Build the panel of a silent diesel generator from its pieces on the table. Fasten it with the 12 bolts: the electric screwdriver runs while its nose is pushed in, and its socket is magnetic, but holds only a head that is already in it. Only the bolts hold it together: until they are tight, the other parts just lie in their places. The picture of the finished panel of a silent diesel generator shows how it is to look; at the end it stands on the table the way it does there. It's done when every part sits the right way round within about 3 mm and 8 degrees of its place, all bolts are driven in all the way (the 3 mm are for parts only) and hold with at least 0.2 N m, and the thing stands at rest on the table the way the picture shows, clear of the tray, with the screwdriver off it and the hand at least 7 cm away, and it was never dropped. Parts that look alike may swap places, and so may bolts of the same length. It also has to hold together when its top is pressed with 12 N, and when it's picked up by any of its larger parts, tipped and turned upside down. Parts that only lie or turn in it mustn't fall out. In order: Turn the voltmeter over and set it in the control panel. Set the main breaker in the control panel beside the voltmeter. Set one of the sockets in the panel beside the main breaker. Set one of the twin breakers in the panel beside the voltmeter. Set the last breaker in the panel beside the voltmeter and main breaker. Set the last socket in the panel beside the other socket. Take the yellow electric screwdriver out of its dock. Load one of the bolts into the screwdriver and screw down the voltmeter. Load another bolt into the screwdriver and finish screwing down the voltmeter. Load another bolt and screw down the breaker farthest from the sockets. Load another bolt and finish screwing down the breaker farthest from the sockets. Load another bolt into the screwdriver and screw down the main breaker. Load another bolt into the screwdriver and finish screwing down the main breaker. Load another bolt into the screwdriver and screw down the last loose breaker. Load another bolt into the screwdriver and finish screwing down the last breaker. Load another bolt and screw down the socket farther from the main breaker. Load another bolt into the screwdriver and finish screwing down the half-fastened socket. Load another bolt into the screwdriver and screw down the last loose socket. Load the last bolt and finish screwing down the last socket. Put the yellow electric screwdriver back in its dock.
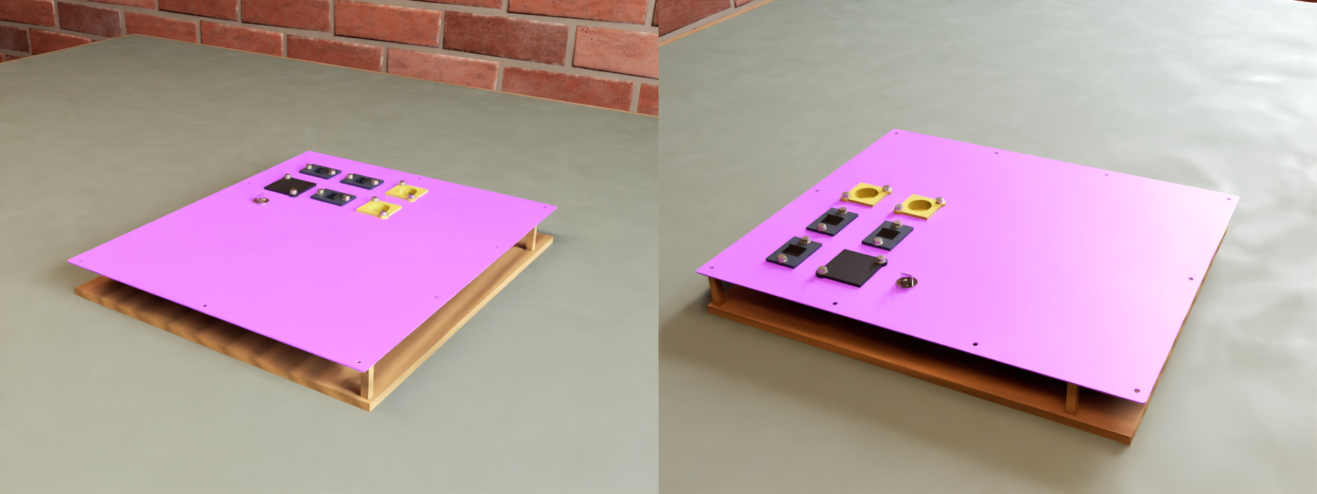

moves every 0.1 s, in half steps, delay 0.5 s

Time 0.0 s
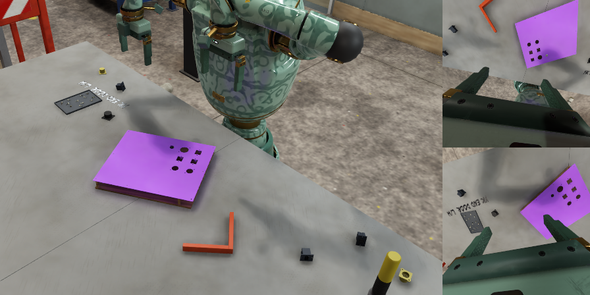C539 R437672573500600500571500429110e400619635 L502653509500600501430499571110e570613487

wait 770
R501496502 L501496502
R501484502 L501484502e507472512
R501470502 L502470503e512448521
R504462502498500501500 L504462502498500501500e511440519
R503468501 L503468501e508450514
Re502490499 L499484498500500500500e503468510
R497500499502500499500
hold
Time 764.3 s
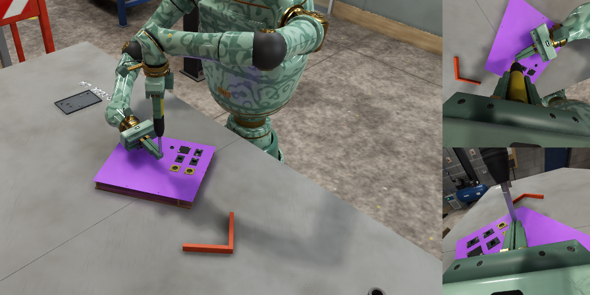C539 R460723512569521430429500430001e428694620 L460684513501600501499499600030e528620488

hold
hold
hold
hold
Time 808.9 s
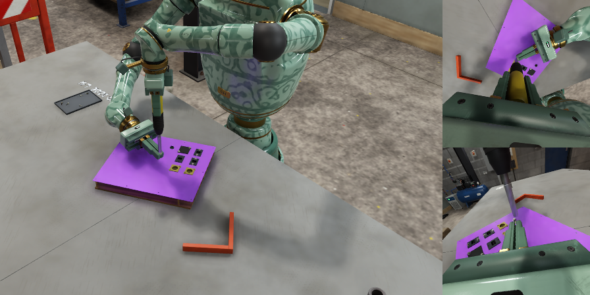C539 R460723513569520430429499430002e429695621 L460681512502600500497500600030e527616490

hold
hold
hold
hold
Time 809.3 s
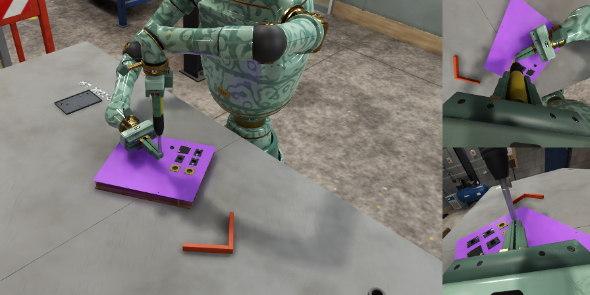C539 R460723513569520430429500430002e429695621 L460683513501600501497499600030e527616489

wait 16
L503498501
L504500500
L503500498
hold
hold
L504500502497500499500
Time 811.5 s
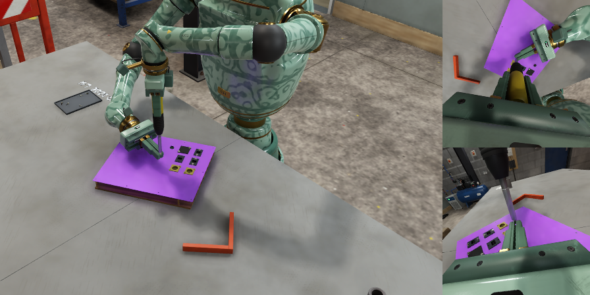C539 R460723513569520430429499430002e429695621 L460682513501600501497499600030e527616489

L502500503
L499498503
L498500501
L500500500
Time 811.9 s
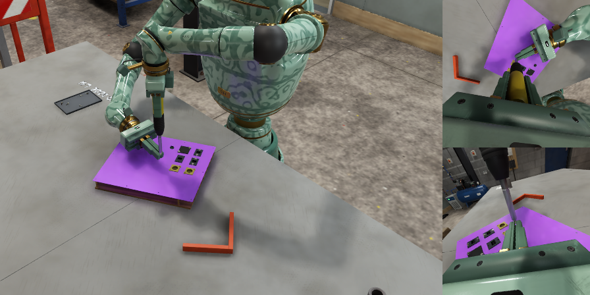C539 R460723513569520430429499430002e429695621 L460683513501600502497498600030e528617489

L502498499500486500500
L503498501500470500500
L501498502500464500500
L501498502499462498500
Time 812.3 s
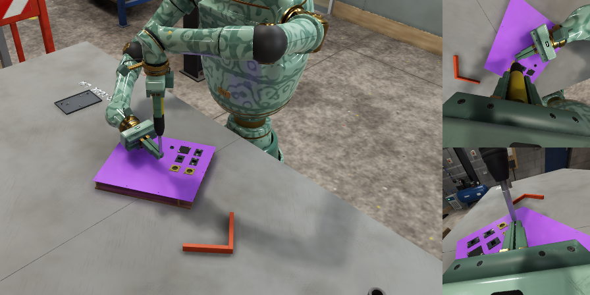C539 R460723513569520430429499430002e429695621 L460683513501600501497499600030e527617489

L501498502500462500500
L501500502500462500500
L503498501500462500500
L501498502500462500500
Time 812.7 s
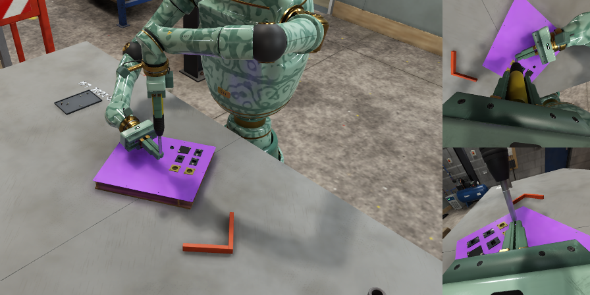C539 R460723513569520430429499430002e429695621 L460683513501600501490499599030e527616490

L501498502500462500500
L501498502500462500500
L500498500500462500500
L501500502500462500500
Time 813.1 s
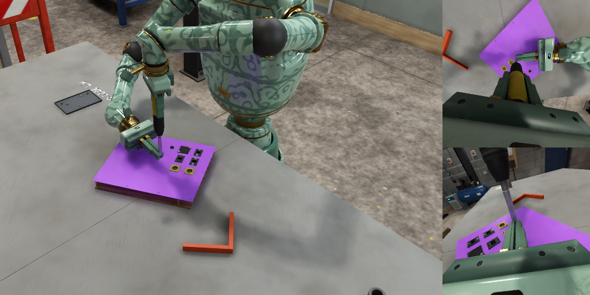C539 R460723513569520430429499430002e429695621 L460683513501600501462499593030e527613491

L501498502500462500500
L501498502500462500500
L500498500500462500500
L500498500500462500500
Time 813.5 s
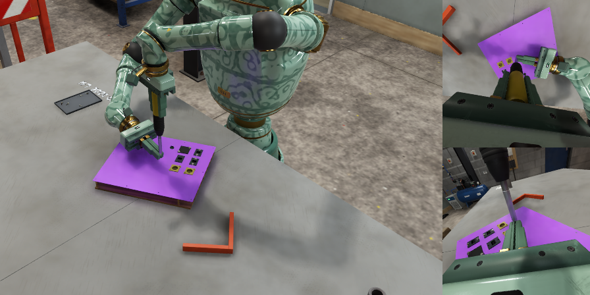C539 R460723513569520430429499430001e429695621 L460683513500600502434499575030e527610492

L501498502500474500500
L501498502
hold
hold
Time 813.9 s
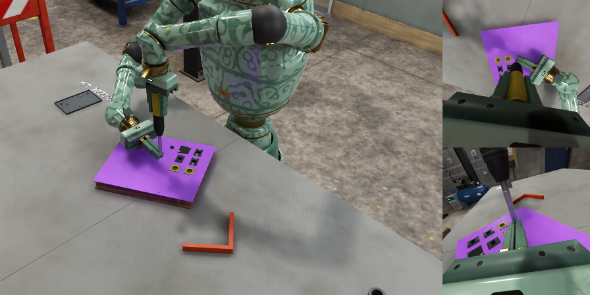C539 R460723513569520430429499430001e429695621 L459683513500600502417499556030e527607494

Le503518489
hold
hold
hold
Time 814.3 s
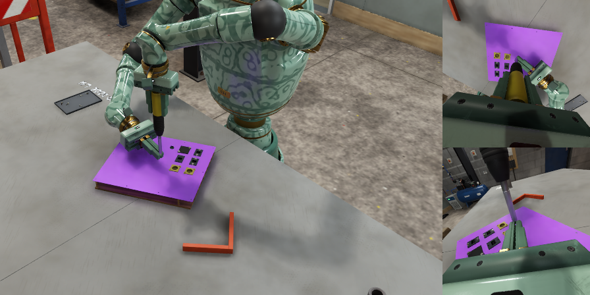C539 R460723513569520430429499430002e429695621 L459683513500600502407499536030e526605495

hold
hold
hold
hold
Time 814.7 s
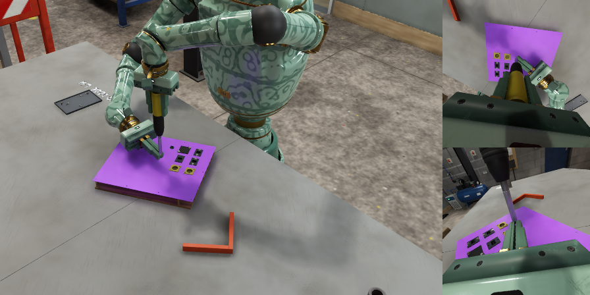C539 R460723513569520430429499430002e428695621 L459683513500600502407499537030e527608494

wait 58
R501498502500500500514
R501498502500500500508
hold
hold
hold
hold
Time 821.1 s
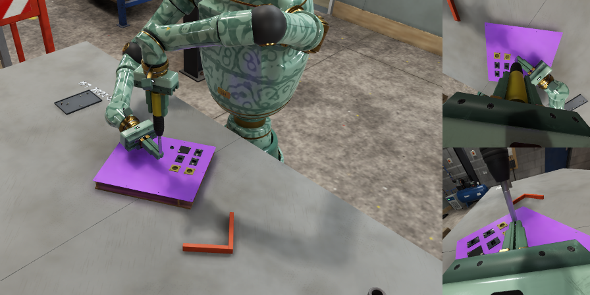C539 R460723513569520430429499430002e428695621 L459683513500600502407499537030e527608494

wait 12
R498498504
R492496510
R478494522
R465490535
R454490551502500503500 L502494503
R446492565507500508500 L503490505
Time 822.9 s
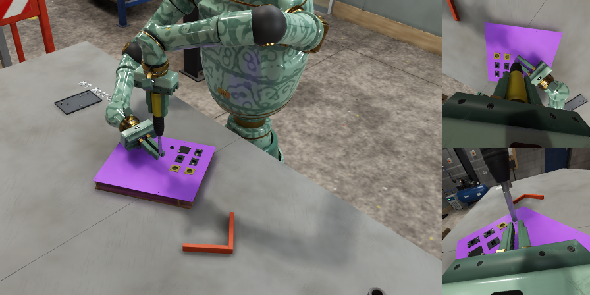C539 R460723513569520430429500430009e428695621 L459684513500600502407499537030e527608494

R442496574511498514500 L512488512
R443502580516498519500 L524492525
R446504581519498521500 L535498535
R443504580521498523500 L542500540
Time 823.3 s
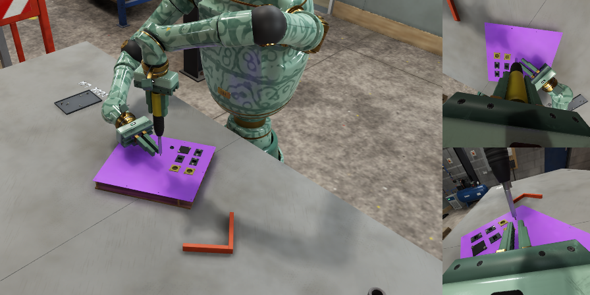C539 R455722517569520430429499430009e426694625 L459684513500600502407499537030e527608494

R443504580521498523500 L542502540
R443506583522498524500 L537508539
R443508583522496524500 L528514532
R441506581521496523500 L521522523
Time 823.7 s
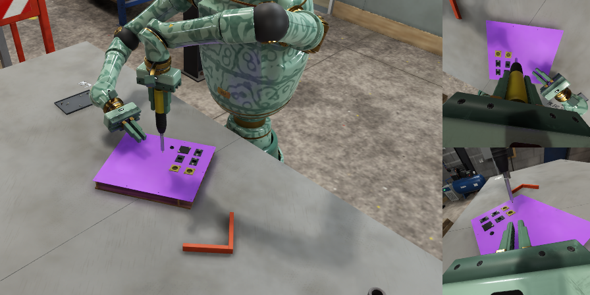C539 R443721533566532432429498430009e418687639 L462682515500600502407499537030e528606494

R441506581522498524500 L513530513
R443508580522498524500 L506534506
R441508581522496524500 L503528501
R441506584522496522500 L502520499
